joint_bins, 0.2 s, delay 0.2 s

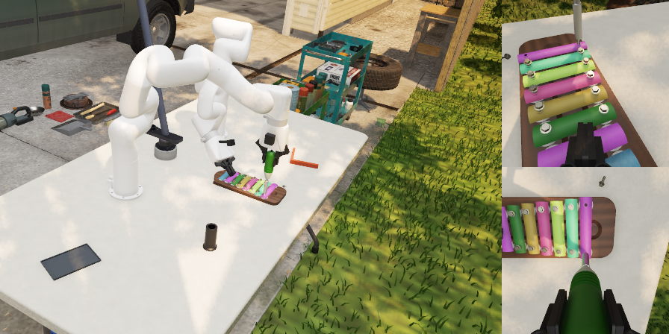R joints 4 17 30 104 -9 62 -54, 516 -47 194, 0 1 -100, 100 3 0, 35. L joints 47 10 17 152 -121 47 159, 330 -1 49, 78 -25 -57, -31 -95 0, 0. Camera 1058 -1475 1010, -35 80 -49, 88 46 12

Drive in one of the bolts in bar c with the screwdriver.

128 128 128 129 128 127 128 73 128 129 128 127 127 128 128 3
